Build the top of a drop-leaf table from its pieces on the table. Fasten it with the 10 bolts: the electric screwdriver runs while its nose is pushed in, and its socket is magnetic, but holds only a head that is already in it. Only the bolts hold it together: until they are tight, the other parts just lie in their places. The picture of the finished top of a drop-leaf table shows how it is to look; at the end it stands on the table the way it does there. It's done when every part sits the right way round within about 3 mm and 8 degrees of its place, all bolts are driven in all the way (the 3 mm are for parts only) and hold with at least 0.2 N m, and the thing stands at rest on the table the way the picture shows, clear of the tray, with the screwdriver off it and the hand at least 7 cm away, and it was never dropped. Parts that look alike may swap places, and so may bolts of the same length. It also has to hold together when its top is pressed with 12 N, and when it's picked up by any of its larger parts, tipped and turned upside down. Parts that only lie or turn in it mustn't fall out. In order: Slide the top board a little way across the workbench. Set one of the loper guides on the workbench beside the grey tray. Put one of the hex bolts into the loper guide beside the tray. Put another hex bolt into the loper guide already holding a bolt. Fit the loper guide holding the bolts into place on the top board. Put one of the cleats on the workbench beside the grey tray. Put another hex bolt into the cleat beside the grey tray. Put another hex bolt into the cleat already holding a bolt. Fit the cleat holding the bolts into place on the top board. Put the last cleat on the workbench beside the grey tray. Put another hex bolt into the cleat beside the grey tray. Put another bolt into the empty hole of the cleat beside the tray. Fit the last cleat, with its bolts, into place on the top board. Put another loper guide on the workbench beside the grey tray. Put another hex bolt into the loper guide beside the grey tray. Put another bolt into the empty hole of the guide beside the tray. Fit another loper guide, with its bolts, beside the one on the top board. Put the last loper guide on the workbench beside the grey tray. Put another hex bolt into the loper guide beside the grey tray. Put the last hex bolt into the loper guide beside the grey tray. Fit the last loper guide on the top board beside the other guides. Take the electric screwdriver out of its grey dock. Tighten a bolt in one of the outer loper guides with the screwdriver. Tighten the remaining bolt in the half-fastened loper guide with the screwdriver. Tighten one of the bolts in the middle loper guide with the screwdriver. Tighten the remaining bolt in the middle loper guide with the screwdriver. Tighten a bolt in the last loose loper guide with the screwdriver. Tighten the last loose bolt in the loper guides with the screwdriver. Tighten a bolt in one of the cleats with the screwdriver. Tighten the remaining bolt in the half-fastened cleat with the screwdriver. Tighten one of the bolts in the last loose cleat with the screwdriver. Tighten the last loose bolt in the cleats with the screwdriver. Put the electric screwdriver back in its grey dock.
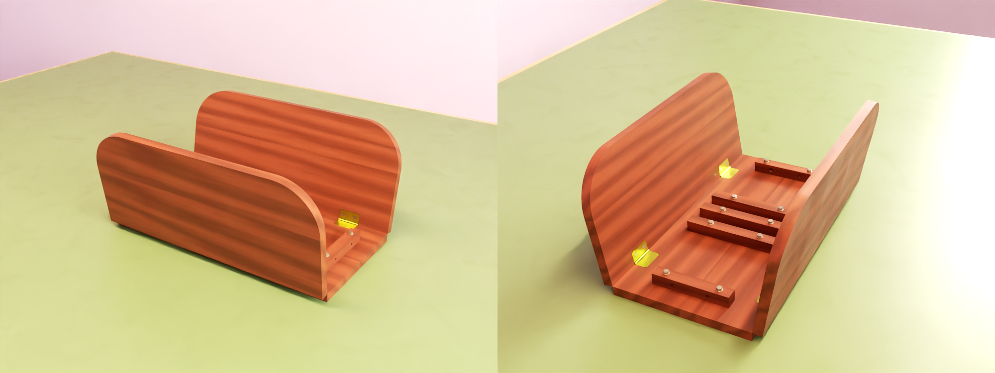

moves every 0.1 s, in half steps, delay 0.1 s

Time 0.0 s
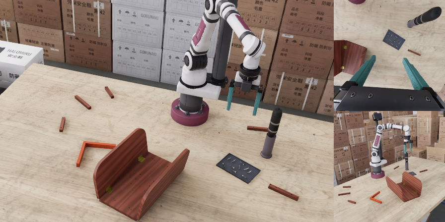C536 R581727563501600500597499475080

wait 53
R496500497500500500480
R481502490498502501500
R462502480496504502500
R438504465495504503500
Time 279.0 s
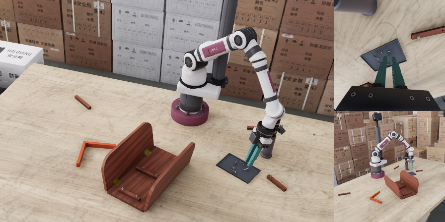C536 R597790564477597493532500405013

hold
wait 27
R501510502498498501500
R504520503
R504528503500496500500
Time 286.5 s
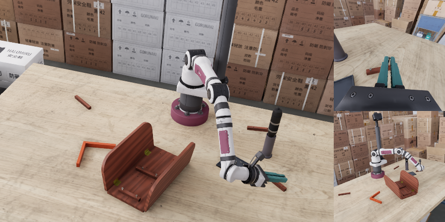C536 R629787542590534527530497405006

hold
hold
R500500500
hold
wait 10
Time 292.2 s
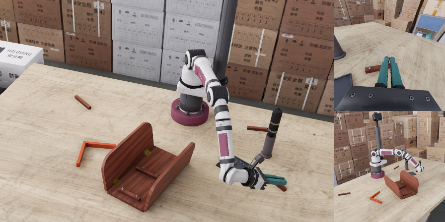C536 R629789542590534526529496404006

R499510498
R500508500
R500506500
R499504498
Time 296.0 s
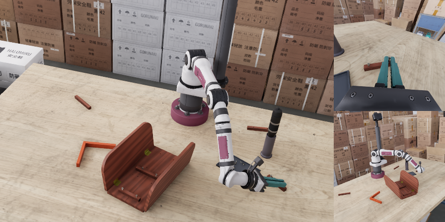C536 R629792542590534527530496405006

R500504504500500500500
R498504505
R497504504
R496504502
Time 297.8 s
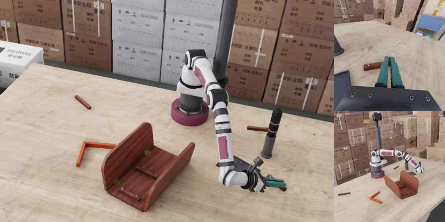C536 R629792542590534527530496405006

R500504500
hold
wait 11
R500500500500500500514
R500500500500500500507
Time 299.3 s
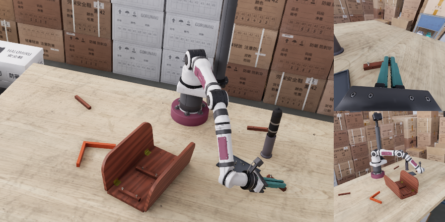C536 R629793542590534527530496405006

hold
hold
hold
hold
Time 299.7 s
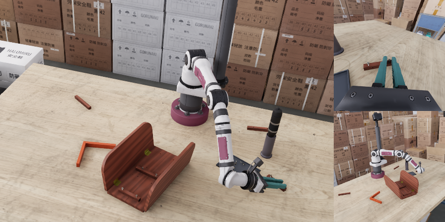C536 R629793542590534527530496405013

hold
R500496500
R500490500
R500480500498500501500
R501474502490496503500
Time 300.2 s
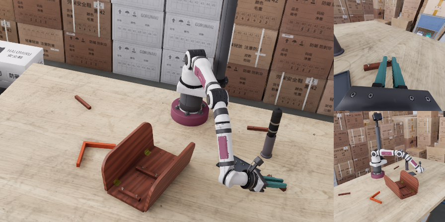C536 R629792542590534527530496405013

R497476504472488511500
R494484506455480517500
R495492507450474520500
R495496507449470523513
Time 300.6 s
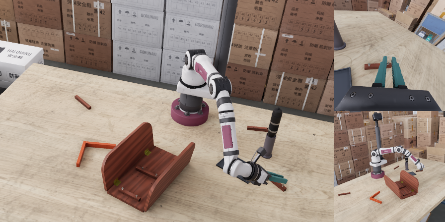C536 R628787543585547525539477411013

R493498508451468522500
R493500508451464522500
R495502507453462523500
R495502507457460525500
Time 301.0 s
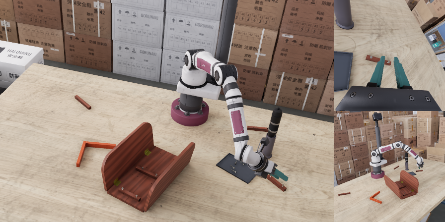C536 R627787544570568523563456436026

R495502507460458524500
R495504507463454524500
R495504507466454525500
R495504507467452527500
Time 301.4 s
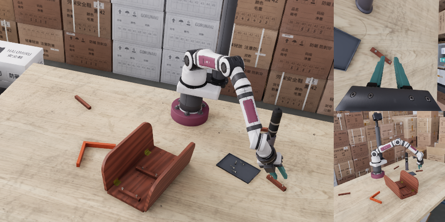C536 R626788546550584519585456472026

R493504508471450527500
R492506506474450528500
R494506506477448526500
R495506507480448527500
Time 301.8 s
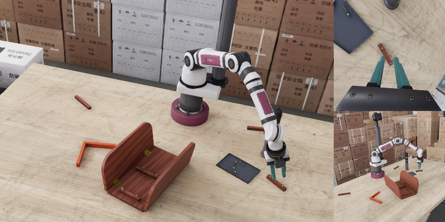C536 R625789547527595514595471513026

R495506507483448527500
R495506507487450527500
R496504505491458525500
R497504504494468519500
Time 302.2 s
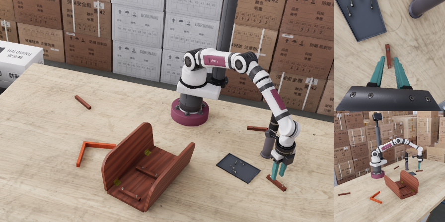C536 R624790549505599510587491549026

R497504504496478514500
R499502503498486508500
hold
hold
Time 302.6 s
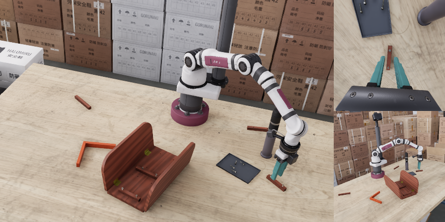C536 R624791550495600507579500561026

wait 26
R499502498
R503512496
R505524493502500499500
R505530493
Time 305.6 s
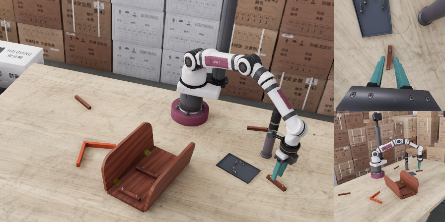C536 R624792550495600507579500561026

R503528494
R503522496
R502514499
R500506500
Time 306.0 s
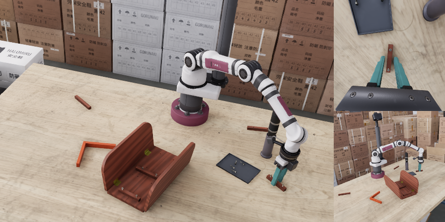C536 R625797548495600508579499561026

hold
hold
R502500499500500500474
hold
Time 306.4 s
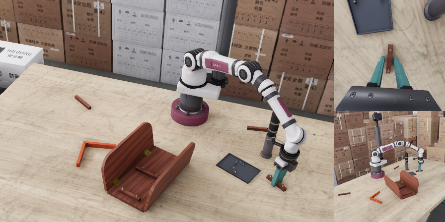C536 R625798548495600508579499561026

R500500500
hold
hold
hold
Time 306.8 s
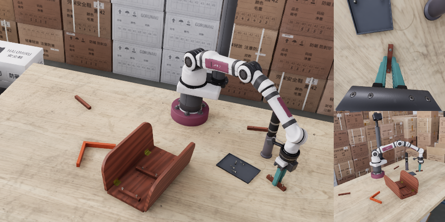C536 R625798548495600508579499561012

hold
hold
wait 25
R500498500
R500494500
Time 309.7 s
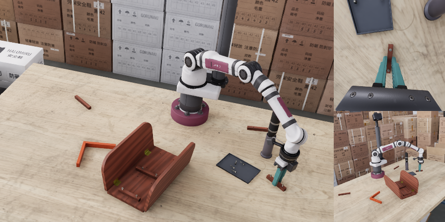C536 R625798548495600508579499561012

R498488501
R498478501500502500500
R490466503500508500500
R471456509498522501500
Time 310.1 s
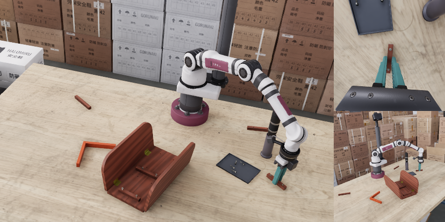C536 R625795548495600507579499561012

R452450512496536502500
R439446517496546502500
R432446521499552503500
R427446521499554503500
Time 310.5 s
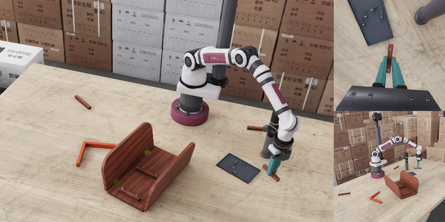C536 R616786550497600505591500542012

R427446521499554503500
R425448522496556502500
R425450522498556501500
R425452522499556503500
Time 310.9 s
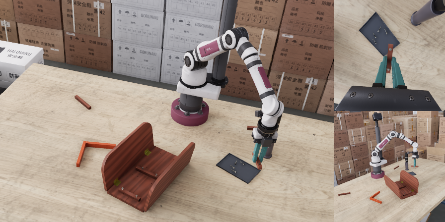C536 R603776554499600504600501509012

R425454520499558503500
R425458522498558501500
R424460523500558500500
R424462523500558500500
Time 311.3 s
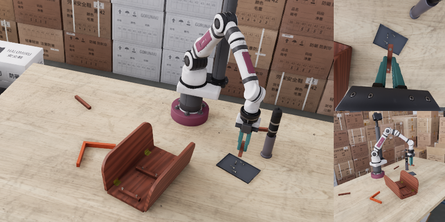C536 R585765558501600502593500464012

R425464520500558500500
R423466521500560500500
R423470521500560500500
R424474523500560500500
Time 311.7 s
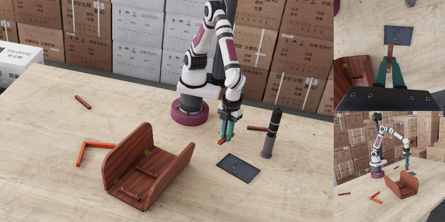C536 R569757562503600500571498430012

R424478523500560500500
R421484522502560499500
R421490522502560499500
R421496522502560499500
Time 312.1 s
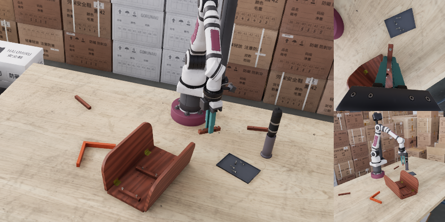C536 R553753567505600498535497407012

R421504522502560499500
R421514522502560499500
R423528521501560497500
R426544519501556497500
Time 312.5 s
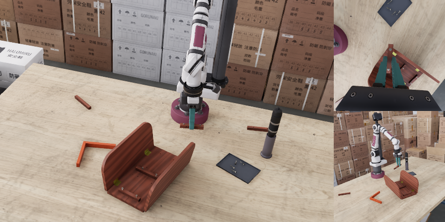C536 R537754571507600497493497400012

R433560518502550499500
R443580517502542499500
R455592513500534500500
R470600507500524500500
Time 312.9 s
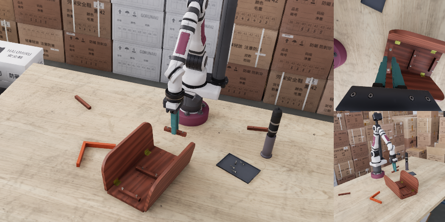C536 R523766575508600495459499409012

R482596505501514502500
R492582502499506503500
R496562502
R498542501
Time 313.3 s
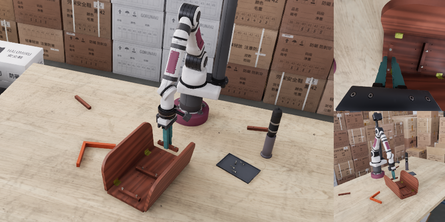C536 R518785577508600495449500414012

R498528501
R499516498
R499508498
hold
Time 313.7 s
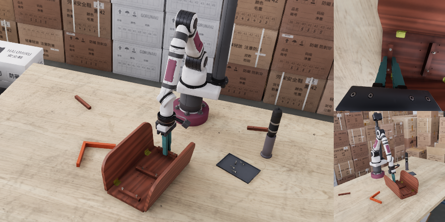C536 R518792577507600495449499414012

R500502500
hold
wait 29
R502504499
R502508499
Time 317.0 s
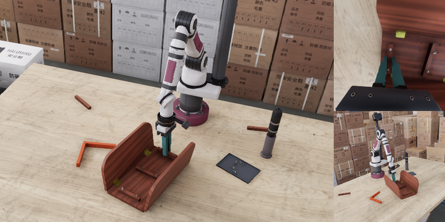C536 R518792577507600495448499414012

R500508500
R500506500499502498500
R499504498
R501504497500500500500
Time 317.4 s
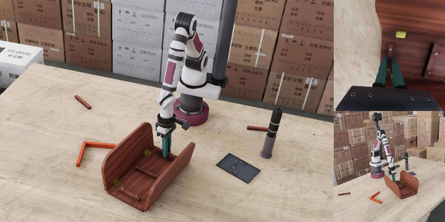C536 R518794576508600494448499415012

R502502499
R503500501
R501500502
R501500502
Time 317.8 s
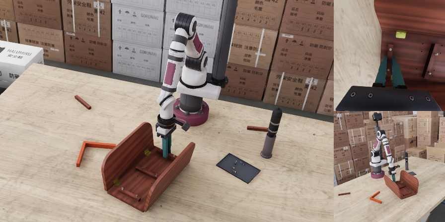C536 R518794576507600494448499415012

R499500503
hold
R496500502
R497500499
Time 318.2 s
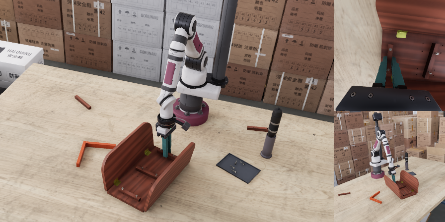C536 R518794577508600494448499415012

R498502496
hold
R501500497
hold
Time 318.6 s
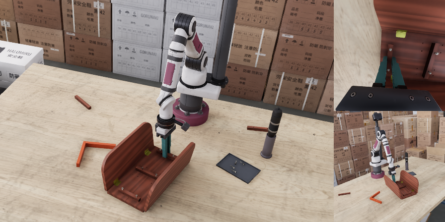C536 R518794576508600495448499415012

R502500499
R503500501
hold
hold
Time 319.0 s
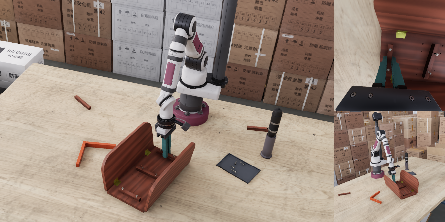C536 R518794576508600494448499414012

R498502501
hold
R498504501
R500504500
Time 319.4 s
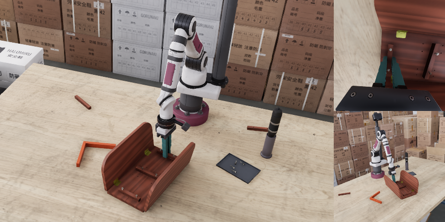C536 R518795577508600494448499415012

R500504500
R500504500
hold
hold
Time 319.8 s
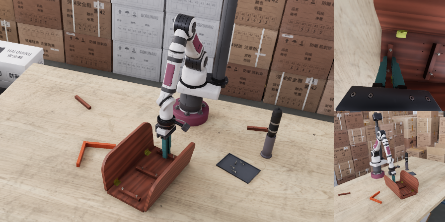C536 R518795577507600494448499415012

hold
hold
hold
hold
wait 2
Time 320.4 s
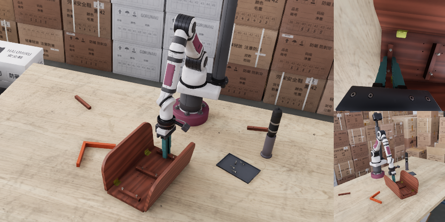C536 R518795577507600495448499415012

R500504500
hold
hold
hold
R502506499
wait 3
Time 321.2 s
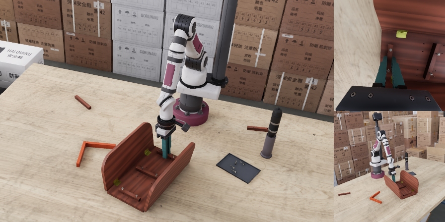C536 R518795577507600495448499415012

hold
hold
hold
hold
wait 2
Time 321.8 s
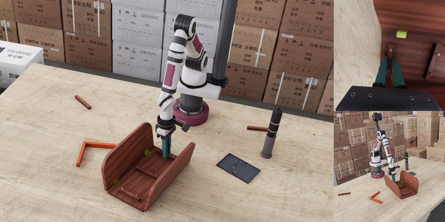C536 R518795577507600495448499415012

hold
hold
hold
hold
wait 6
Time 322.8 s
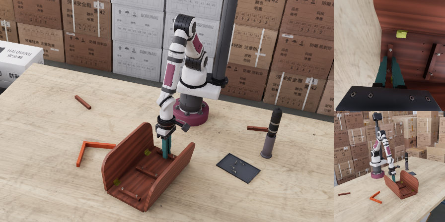C536 R518795577507600495448499415012

hold
hold
hold
hold
